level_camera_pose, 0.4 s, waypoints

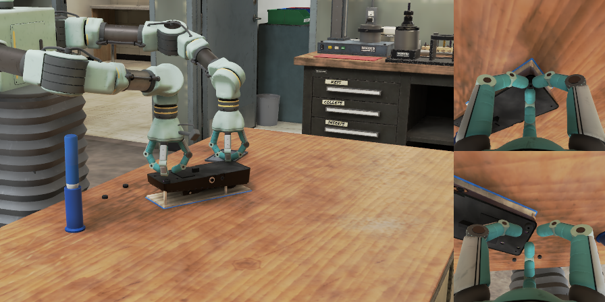R -153 486 1603, -1 100 0, -89 -1 -45, 28, tips 0 -22 132, 19 11 132, -19 11 132. L 5 507 1804, 0 100 0, 89 0 46, 11, tips 0 14 132, 10 -5 131, -13 -6 132. Base. Camera 576, 0 26 97, 100 0 0
R462622651499600500411499455028t500500500i500500500m500500500 L501627701500600500589500546011t500500500i500500500m500500500 B500500500

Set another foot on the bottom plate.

L501627701500600500589500546019t500505500i504498500m496497500
